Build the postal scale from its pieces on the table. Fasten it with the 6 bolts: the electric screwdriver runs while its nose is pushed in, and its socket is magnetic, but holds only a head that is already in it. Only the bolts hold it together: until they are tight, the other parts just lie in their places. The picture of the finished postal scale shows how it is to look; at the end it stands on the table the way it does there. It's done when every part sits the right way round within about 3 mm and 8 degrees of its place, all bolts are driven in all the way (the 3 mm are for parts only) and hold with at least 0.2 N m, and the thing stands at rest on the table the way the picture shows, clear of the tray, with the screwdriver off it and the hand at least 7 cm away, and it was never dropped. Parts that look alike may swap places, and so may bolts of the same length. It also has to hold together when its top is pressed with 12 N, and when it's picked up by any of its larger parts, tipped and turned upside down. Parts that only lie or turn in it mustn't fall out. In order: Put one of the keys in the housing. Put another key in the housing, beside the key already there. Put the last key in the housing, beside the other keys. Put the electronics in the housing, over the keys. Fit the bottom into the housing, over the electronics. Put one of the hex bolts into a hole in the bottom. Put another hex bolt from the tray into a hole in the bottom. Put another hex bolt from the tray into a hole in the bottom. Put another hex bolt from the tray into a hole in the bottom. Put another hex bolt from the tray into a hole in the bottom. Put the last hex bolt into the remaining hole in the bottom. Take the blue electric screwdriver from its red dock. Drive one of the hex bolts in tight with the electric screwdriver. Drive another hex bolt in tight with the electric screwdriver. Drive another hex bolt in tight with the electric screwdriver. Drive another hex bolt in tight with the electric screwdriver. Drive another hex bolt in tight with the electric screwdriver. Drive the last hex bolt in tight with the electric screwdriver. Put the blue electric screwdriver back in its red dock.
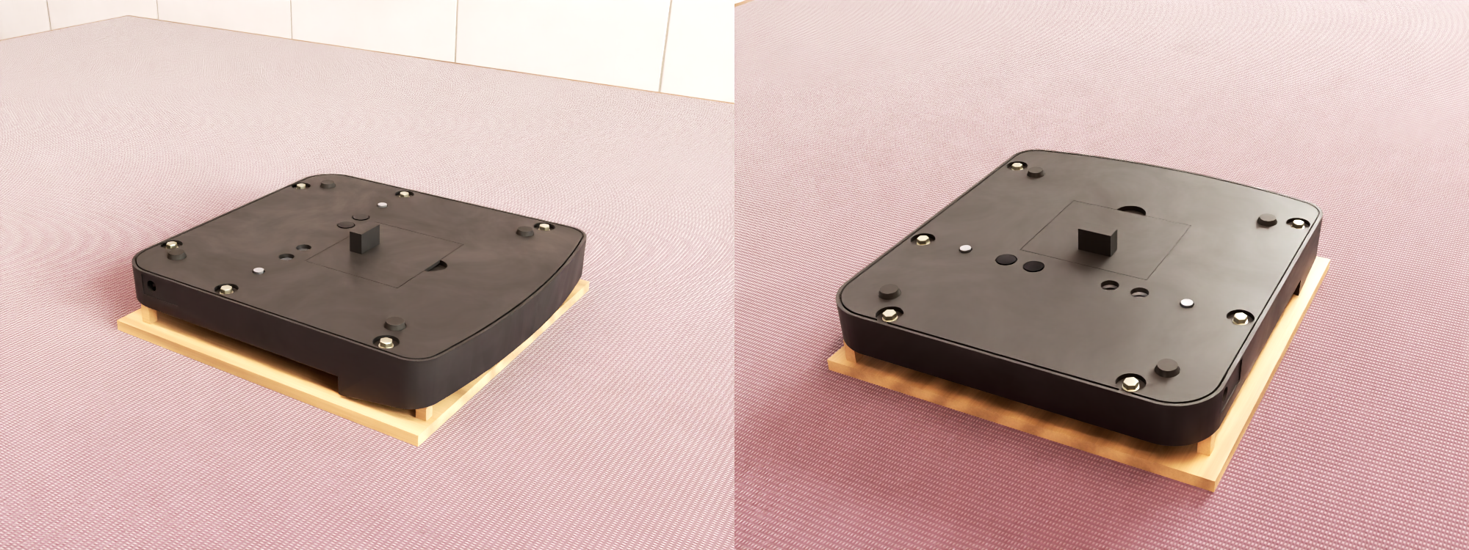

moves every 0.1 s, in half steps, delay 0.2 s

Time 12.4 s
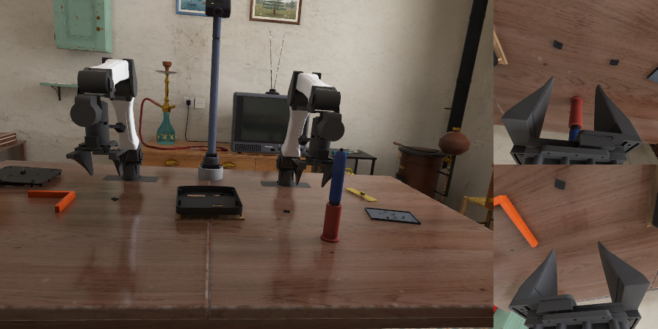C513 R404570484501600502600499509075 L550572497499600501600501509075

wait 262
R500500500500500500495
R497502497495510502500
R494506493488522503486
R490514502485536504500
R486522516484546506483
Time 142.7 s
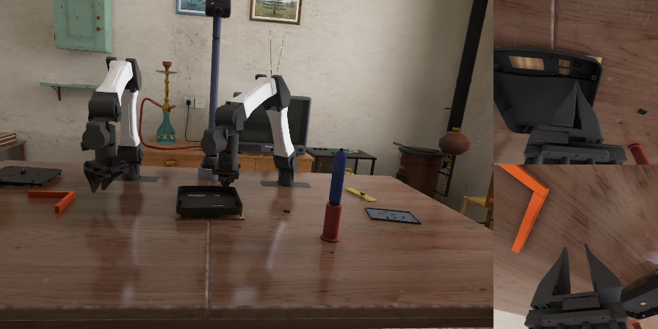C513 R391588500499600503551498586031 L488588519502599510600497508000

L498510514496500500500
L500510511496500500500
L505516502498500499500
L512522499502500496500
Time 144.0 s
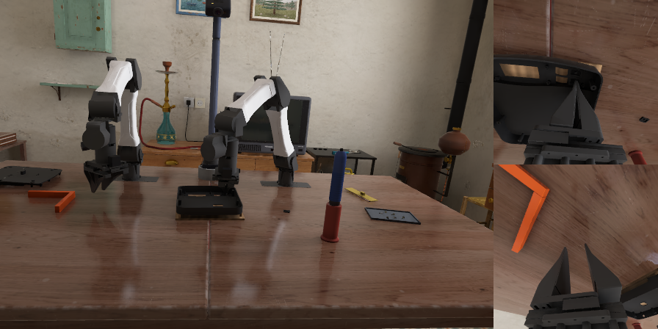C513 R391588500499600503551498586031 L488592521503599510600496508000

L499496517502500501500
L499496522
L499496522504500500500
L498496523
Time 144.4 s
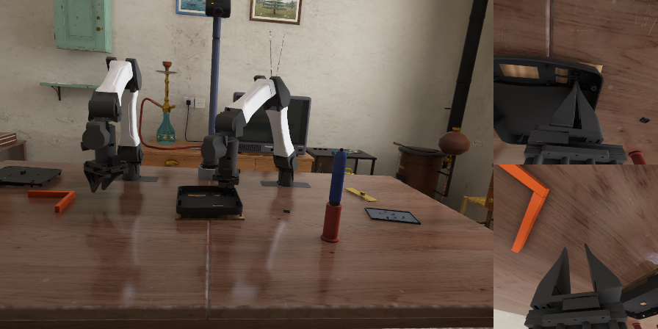C513 R391588500499600503551498586031 L488593521503599510600496508000

L499496522
hold
hold
hold
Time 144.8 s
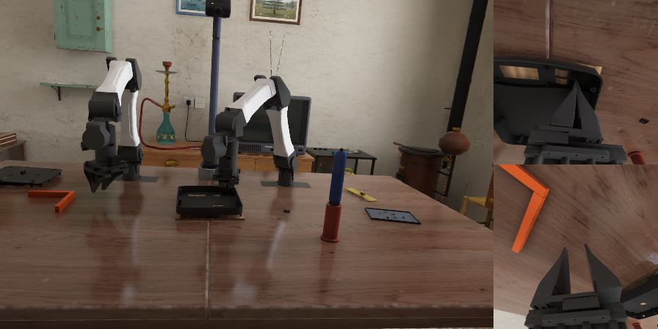C513 R391588500499600503551498586031 L488593522503599511600496508000

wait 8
L498488510
L496480505497500501500
L496470500
L496462498496504500500
L499462493497504501500
L502472481498502499500
L504480476
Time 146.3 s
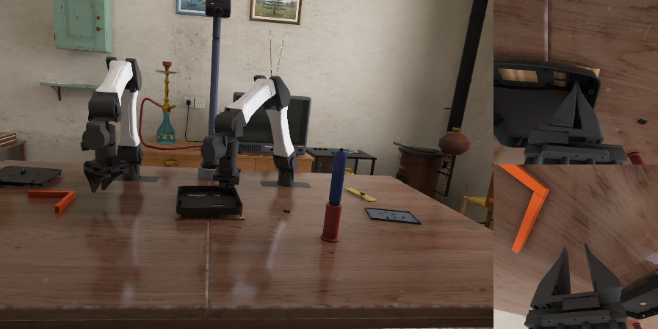C513 R391588500499600503551498586031 L489592523504599512600495508000

L505486474
L506494476501500498500
L507500484
hold
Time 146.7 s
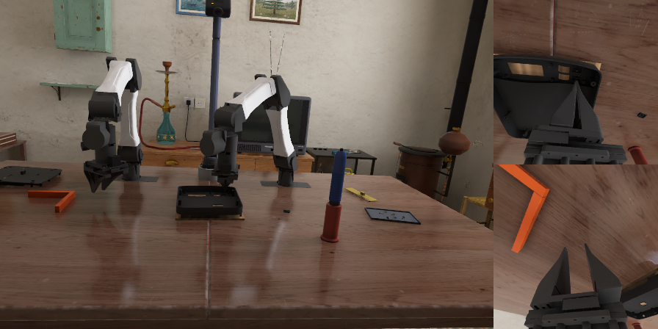C513 R391588500499600503551498586031 L488588520503599510600496508000

hold
hold
L504504495501500498500
hold
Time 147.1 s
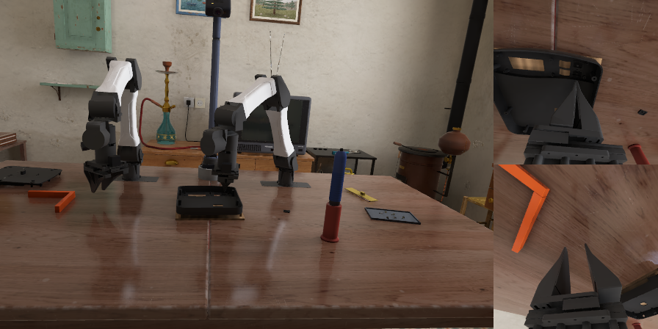C513 R391588500499600503551498586031 L488588519503599510600496508000

hold
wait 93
L504504495501502498506
L509490495498506499500
L514472493497510503509
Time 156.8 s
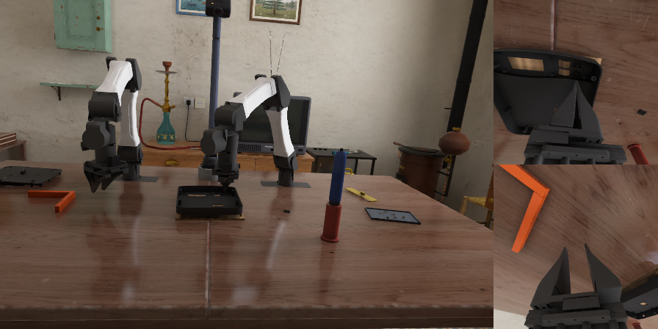C513 R391588500499600503551498586031 L488588519503599510600496508002

L529460484494516504500
L545450472490520507513
L570448456487522510500
L593454447484522511507
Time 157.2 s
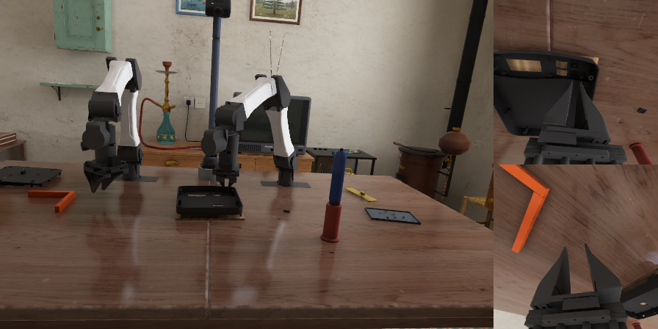C513 R391588500499600503551498586031 L492586518503599510600497503024

L611464442483522510500
L623476445482524507500
L629492450481524505500
L629502454479526504500
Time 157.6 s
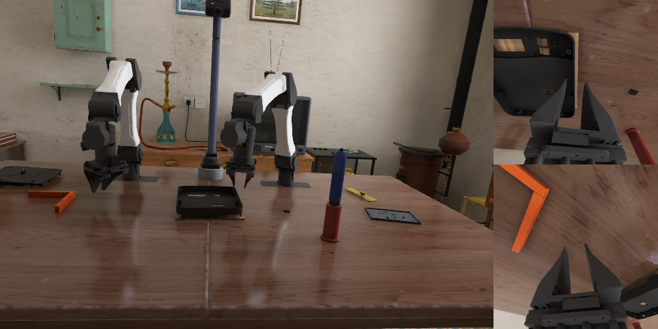C513 R391588500499600503551498586031 L507581510498600503600502498031

L629512461479524502500
L628520467479520502500
L617528477483516499500
L602536488486512498500
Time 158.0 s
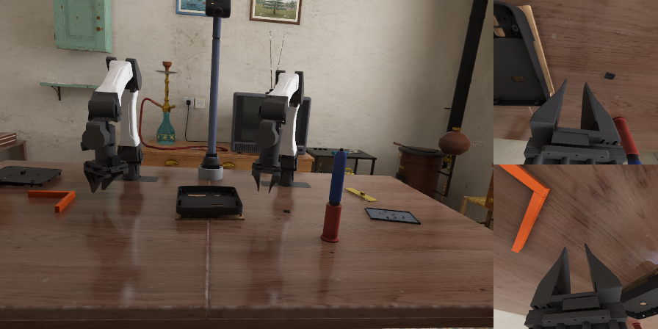C513 R391588500499600503551498586031 L523583506497600498600503492031

L574544500492510499500
L550552507498508499500
L529544508501506498500
L515534505
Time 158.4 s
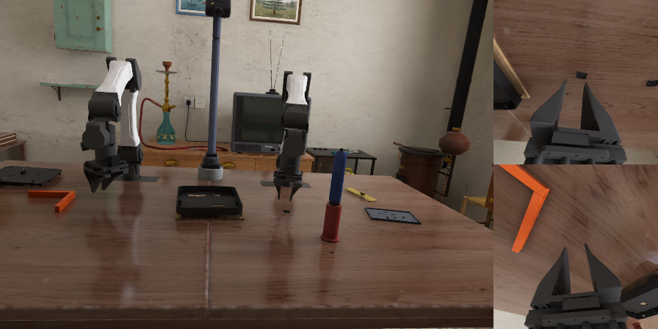C513 R391588500499600503551498586031 L536590506498600497600502490031

L508526501500504500500
hold
L506514501
hold
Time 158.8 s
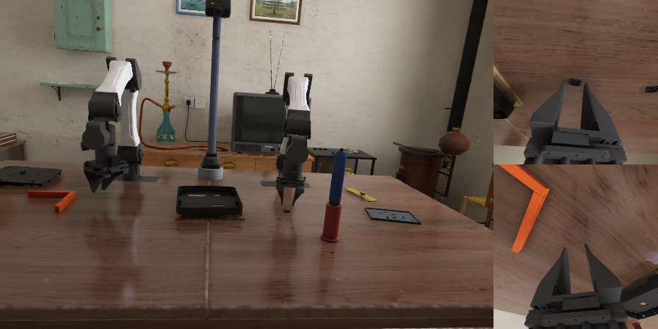C513 R391588500499600503551498586031 L537593507498600497599502489031

hold
L507512505503500499500
hold
hold
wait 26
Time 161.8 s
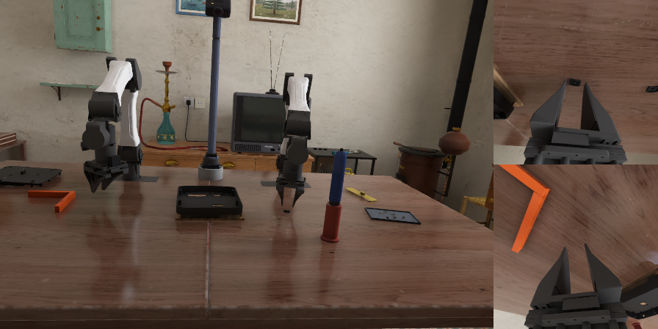C513 R391588500499600504551498586031 L538593507498600497599502488031

hold
hold
hold
hold
hold
hold
hold
hold
hold
hold
hold
hold
hold
hold
hold
hold
hold
hold
hold
hold
hold
hold
hold
hold
hold
hold
hold
hold
hold
hold
hold
hold
hold
hold
hold
hold
hold
hold
hold
hold
hold
hold
hold
hold
hold
hold
hold
hold
hold
hold
hold
hold
hold
hold
hold
hold
hold
R501502503
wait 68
L504508502
hold
hold
hold
hold
hold
hold
hold
hold
hold
hold
hold
L502506501503500497500
L497504501507498494500
L496508498510498493500
L497510497512498492500
L496512494510500491500
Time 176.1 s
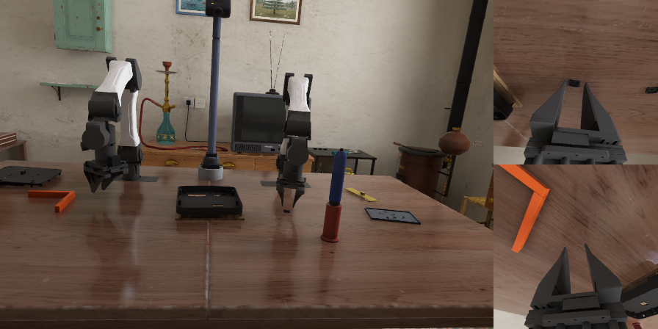C513 R391588500499600504551498586031 L538593507499600498599501488031

L496510494510500491500
L497510497
L499508497508500492500
L498506499
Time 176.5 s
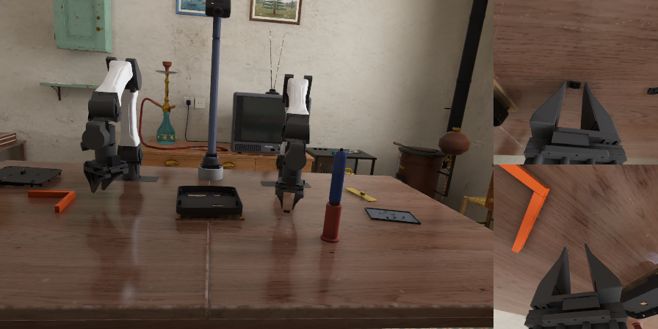C513 R391588500499600504551498586031 L537595506501600503599499488031

L496506498
L496504498504500495500
L497504497
hold
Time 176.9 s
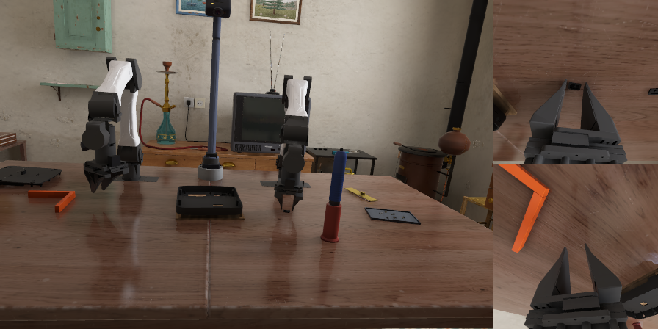C513 R391588500499600504551498586031 L537595507503600504599498488031

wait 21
L499504497
L500510500504500500500
L502514505
L501520507507500499500
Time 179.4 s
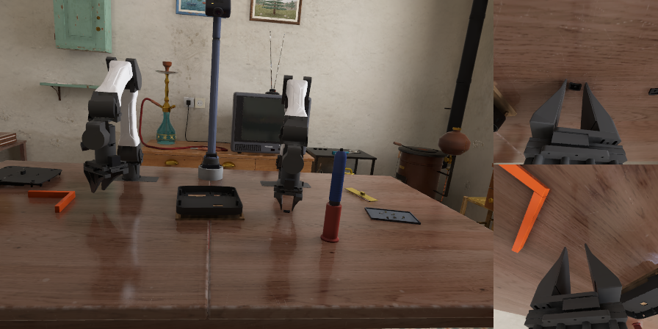C513 R391588500499600504551498586031 L537596507503600505599497488031

L501520507
L501520507
L501516507
L500510504504500500500
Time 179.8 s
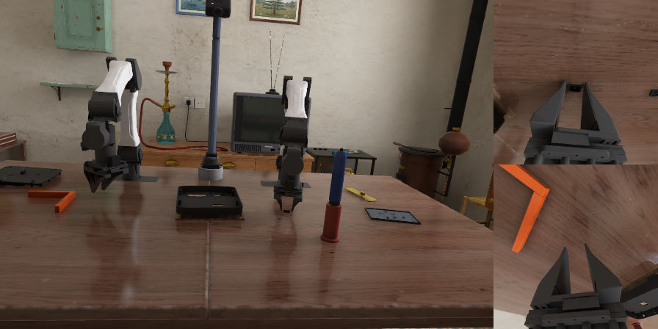C513 R391588500499600504551498586031 L537596507503600506599497488031

L500502504502500501497
hold
L498500504502500501497
hold
L498502504500500500497
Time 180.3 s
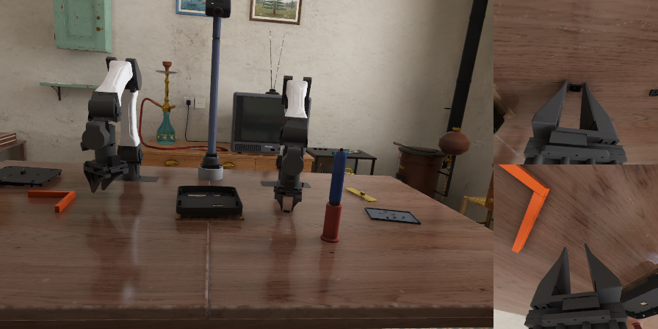C513 R391588500499600504551498586031 L537596507503600506599497488025

hold
L499502502500500500497
hold
hold
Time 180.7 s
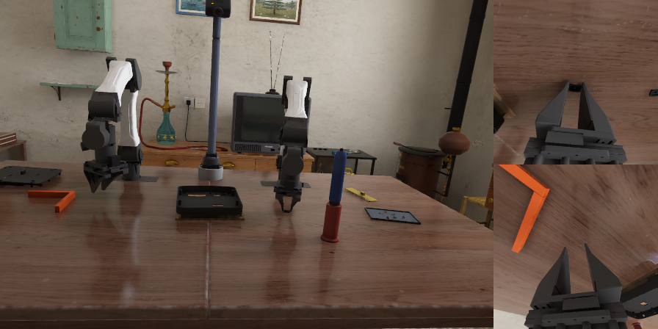C513 R391588500499600504551498586031 L537596507503600506599497488021

hold
hold
L498502504502500501496
L498502504502500501509
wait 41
L498496504
L498478510502498501500
L494458515504494502500
L484440517504490502500
L468426512503486503500
L446426504503482503500
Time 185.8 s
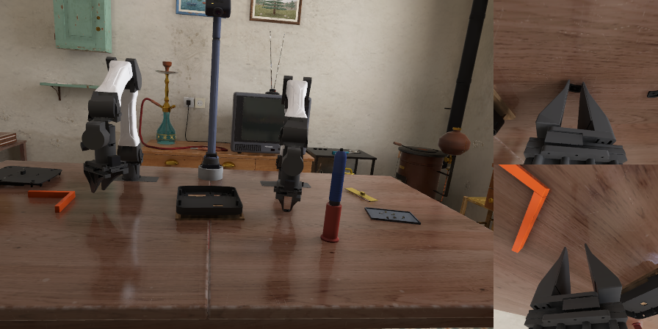C513 R391588500499600504551497586031 L537594509504599509599497490021

L419436506507480503500
L394444512509478504500
L375452521509476504500
L363464527512476503500
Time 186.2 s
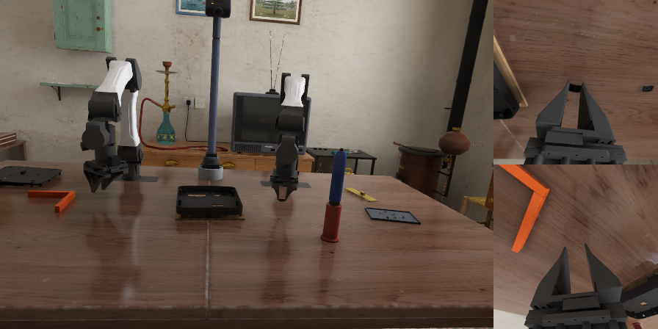C513 R391588500499600504551497586031 L529585508502600509600498495021

L356476533512474503500
L355490536513474501500
L355502541513472501500
L354514543
